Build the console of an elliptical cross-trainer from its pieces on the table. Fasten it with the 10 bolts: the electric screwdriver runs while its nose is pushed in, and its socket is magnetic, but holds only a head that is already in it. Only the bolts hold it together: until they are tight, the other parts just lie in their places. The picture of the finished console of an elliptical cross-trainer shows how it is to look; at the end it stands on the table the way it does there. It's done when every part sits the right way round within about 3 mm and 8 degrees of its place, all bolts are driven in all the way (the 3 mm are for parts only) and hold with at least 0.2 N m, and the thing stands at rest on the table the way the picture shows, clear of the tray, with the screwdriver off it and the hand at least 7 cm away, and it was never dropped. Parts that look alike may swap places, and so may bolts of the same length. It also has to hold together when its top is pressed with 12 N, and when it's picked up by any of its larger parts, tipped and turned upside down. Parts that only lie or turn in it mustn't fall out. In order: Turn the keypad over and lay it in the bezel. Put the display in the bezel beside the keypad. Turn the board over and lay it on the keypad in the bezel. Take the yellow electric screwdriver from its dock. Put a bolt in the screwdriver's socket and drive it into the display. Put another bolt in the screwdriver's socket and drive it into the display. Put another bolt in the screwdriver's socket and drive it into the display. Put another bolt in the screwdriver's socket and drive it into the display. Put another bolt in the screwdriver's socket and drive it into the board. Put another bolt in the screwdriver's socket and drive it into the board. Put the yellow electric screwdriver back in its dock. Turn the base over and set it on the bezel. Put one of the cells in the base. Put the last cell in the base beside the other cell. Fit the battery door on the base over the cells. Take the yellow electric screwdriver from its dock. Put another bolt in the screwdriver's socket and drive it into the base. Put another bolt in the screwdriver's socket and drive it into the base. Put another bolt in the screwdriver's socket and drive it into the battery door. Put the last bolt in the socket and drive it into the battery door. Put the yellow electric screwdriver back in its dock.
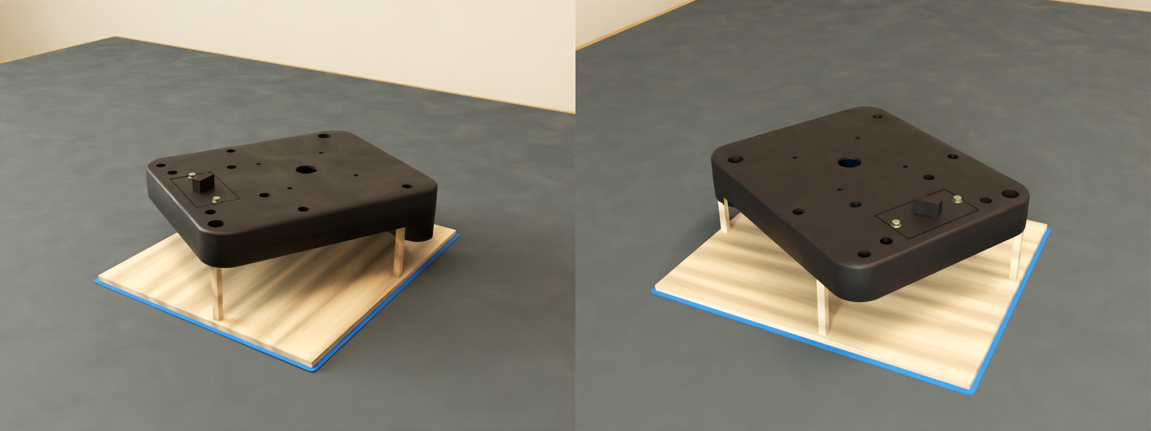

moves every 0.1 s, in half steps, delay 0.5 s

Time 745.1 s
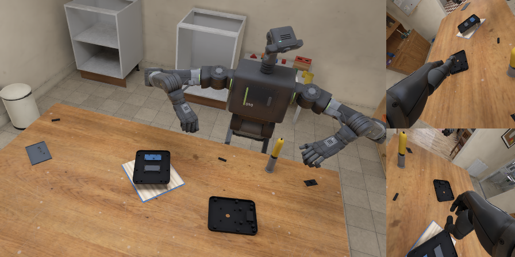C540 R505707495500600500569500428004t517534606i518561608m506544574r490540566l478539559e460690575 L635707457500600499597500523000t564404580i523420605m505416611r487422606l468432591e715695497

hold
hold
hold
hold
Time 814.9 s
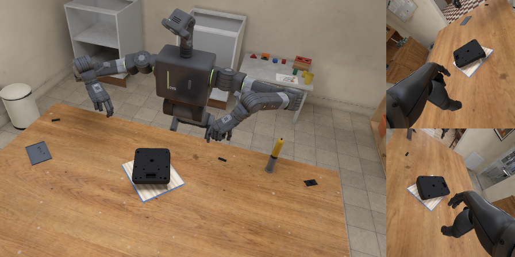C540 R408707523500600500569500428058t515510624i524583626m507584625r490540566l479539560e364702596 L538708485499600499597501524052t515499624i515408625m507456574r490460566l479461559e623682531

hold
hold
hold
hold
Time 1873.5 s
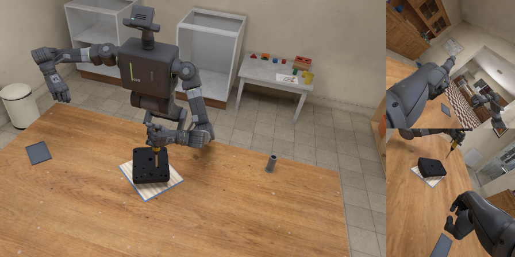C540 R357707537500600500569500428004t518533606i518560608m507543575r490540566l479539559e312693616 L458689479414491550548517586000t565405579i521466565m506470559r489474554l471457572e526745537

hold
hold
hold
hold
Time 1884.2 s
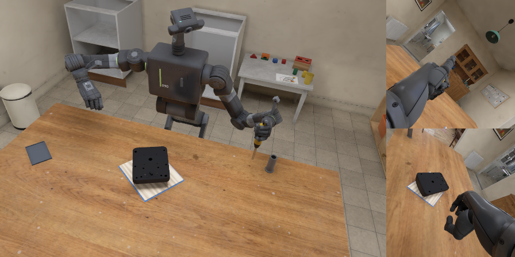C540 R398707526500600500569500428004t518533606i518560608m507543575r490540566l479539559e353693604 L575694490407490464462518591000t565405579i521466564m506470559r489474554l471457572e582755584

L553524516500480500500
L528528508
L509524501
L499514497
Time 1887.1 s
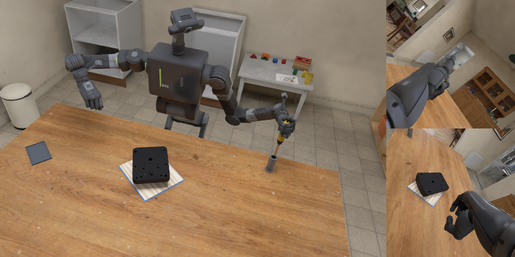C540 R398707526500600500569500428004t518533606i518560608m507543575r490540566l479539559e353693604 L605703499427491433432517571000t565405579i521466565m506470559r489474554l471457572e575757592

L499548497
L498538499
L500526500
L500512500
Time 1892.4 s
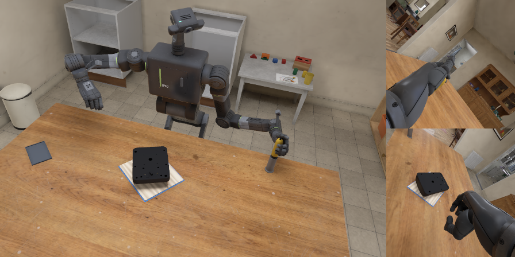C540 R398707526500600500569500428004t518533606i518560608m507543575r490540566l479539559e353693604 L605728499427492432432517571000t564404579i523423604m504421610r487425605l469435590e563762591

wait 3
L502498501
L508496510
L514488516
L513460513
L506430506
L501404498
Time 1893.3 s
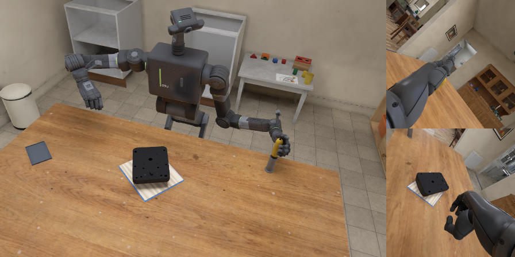C540 R398707526500600500569500428004t518533606i518560608m507543575r490540566l479539559e353693604 L605728499427492432432517571000t564404579i523419605m505416611r487422605l468432591e563762591

L498394496
L493388496498502499500
L485394491497504498500
L457414474495514492500
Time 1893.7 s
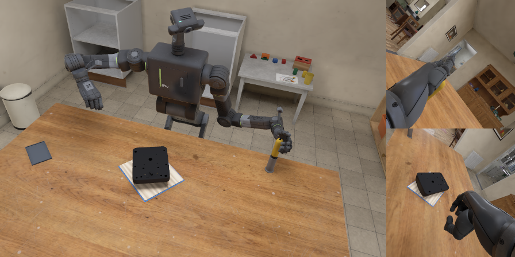C540 R398707526500600500569500428004t518533606i518560608m507543575r490540566l479539559e353693604 L607721502427492432432517571000t564404579i523419605m505416611r487422605l468432591e567760593

L430440454493524489500
L414456442492530483500
L410462440490532482500
L409464446490532482500
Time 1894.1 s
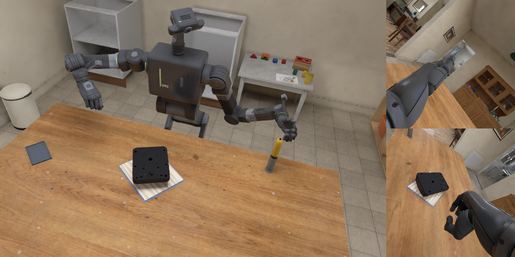C540 R398707526500600500569500428004t518533606i518560608m507543575r490540566l479539559e353693604 L606700501426492433433518572000t564404579i523419605m505416611r487422605l468432591e578755593

L404464453489532479500
L400462460489530477500
L397460462487532475500
L397462465485532474500
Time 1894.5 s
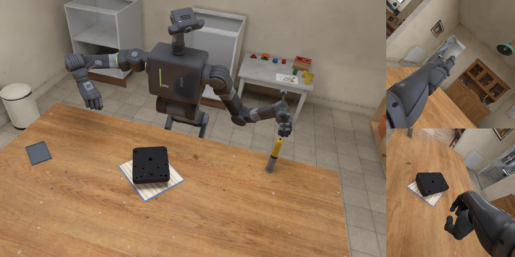C540 R398707526500600500569500428004t518533606i518560608m507543575r490540566l479539559e353693604 L591690492415497448449528581000t564404579i523419605m505416611r487422605l468432591e586753584

L397462469485532472500
L393466476484532469500
L390468484482534465500
L393474491481534462500
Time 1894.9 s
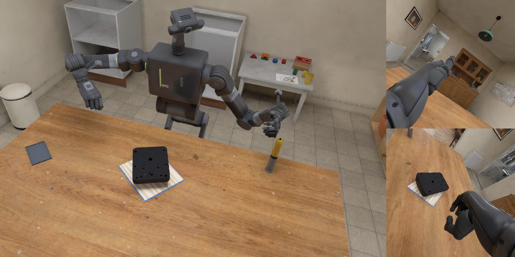C540 R398707526500600500569500428004t518533606i518560608m507543575r490540566l479539559e353693604 L571683485406507467473540587000t564404579i523419605m505416611r487422605l468432591e592749572

L393478495479534459500
L397486500479534459500e536416433
L404492504478532456500
L417502510478530456500
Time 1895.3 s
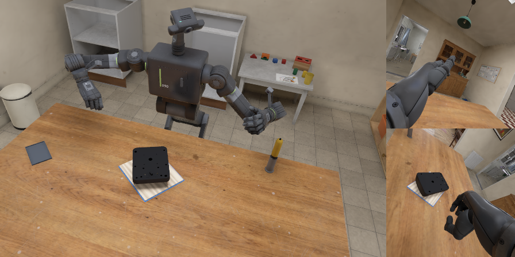C540 R398707526500600500569500428004t518533606i518560608m507543575r490540566l479539559e353693604 L551678481404524487502552585000t564404579i523419605m505416611r487422605l468432591e599740557

L428512514476528455500
L438522516477528453500
L450528516477526453500
L464536516478526451500
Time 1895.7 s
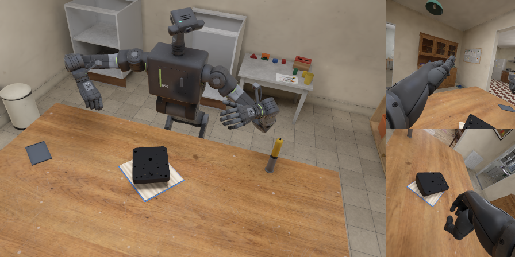C540 R398707526500600500569500428004t518533606i518560608m507543575r490540566l479539559e353693604 L531676481413550504537558573000t564404579i523419605m505416611r487422605l468432591e606724543

L476542516479524450500
L492550514480524448500
L505556510482522449500
L519562507484520450500
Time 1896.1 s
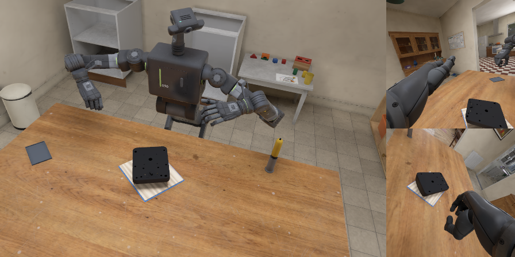C540 R398707526500600500569500428004t518533606i518560608m507543575r490540566l479539559e353693604 L519681484434575509566552554000t564404579i523419605m505416611r487422605l468432591e608709534

L527564505488516455500
L533560504490514459500
L531552503492510467500
L527538502494508475500
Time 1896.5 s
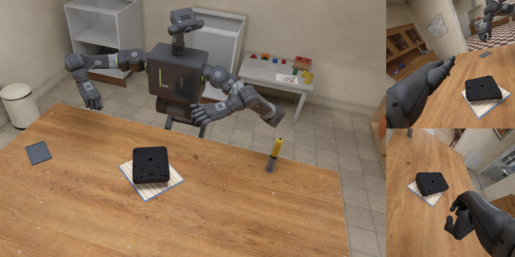C540 R398707526500600500569500428004t518533606i518560608m507543575r490540566l479539559e353693604 L518691487465594506588531536000t564404579i523419605m505416611r487422605l468432591e605703526

L520528503497504482500
L512514500499502490500
hold
hold
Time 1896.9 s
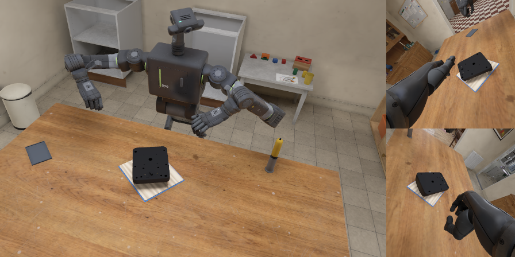C540 R398707526500600500569500428004t518533606i518560608m507543575r490540566l479539559e353693604 L525703487492600501596507526000t564404579i523419605m505416611r487422605l468432591e604702525

hold
hold
hold
hold
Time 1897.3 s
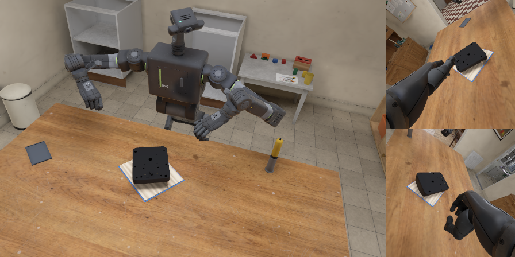C540 R398707526500600500569500428004t518533606i518560608m507543575r490540566l479539559e353693604 L528707488501600500597500524000t564404579i523419605m505416611r487422605l468432591e605702526

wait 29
E497501
E480507
E450518
E415532
E386543
E370549
E371548
E389541
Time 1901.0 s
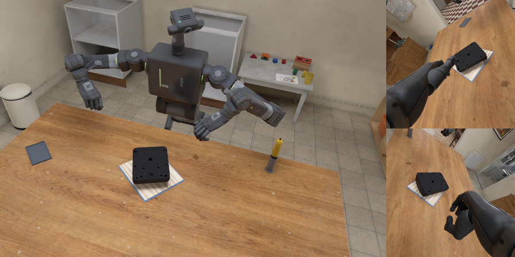C540 R398707526500600500569500428004t518533606i518560608m507543575r490540566l479539559e353693604 L528707487500600500597500524000t564404579i523419605m505416611r487422605l468432591e605702525

E422529
hold
hold
hold
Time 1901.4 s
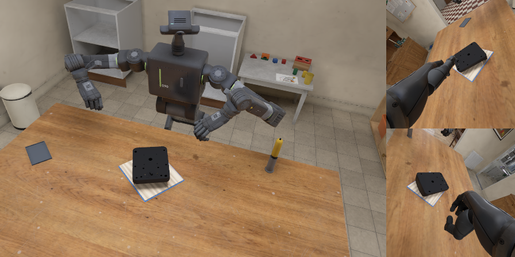C540 R398707526500600500569500428004t518533606i518560608m507543575r490540566l479539559e353693604 L528707487500600500597500524000t564404579i523419605m505416611r487422605l468432591e605702525

hold
hold
hold
hold
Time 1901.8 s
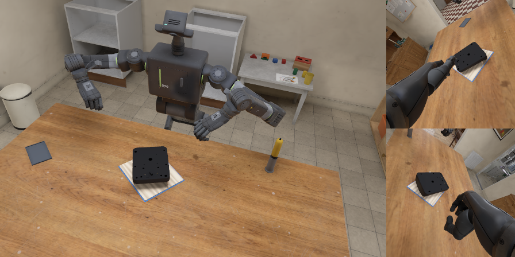C540 R398707526500600500569500428004t518533606i518560608m507543575r490540566l479539559e353693604 L528707487500600500597500524000t564404579i523419605m505416611r487422605l468432591e605702525

hold
hold
hold
hold
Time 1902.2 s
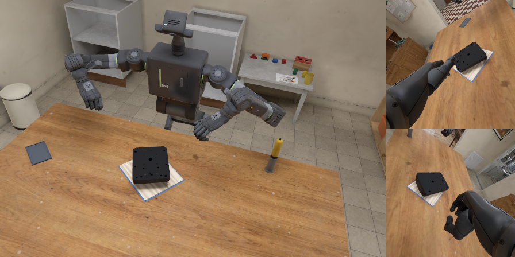C540 R398707526500600500569500428004t518533606i518560608m507543575r490540566l479539559e353693604 L528707487500600500597500524000t564404579i523419605m505416611r487422605l468432591e605702525

hold
hold
hold
hold
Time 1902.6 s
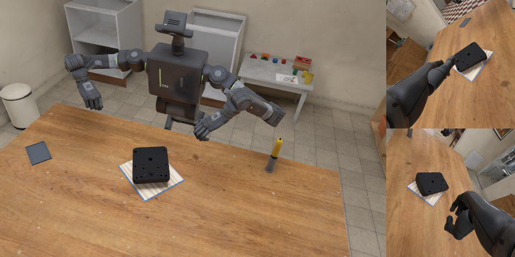C540 R398707526500600500569500428004t518533606i518560608m507543575r490540566l479539559e353693604 L528707487500600500597500524000t564404579i523419605m505416611r487422605l468432591e605702525

done
